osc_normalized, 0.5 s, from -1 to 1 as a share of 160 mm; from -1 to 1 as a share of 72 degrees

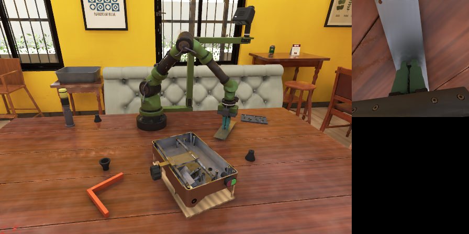R 123 388 27, 0 0 -100, 58 82 0, 7. Camera 1075 -5 535, -90 12 -42, 13 99 1

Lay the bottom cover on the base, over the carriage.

[0.369, -0.195, 0.436, -0.003, 0.001, -0.268, 0.99]
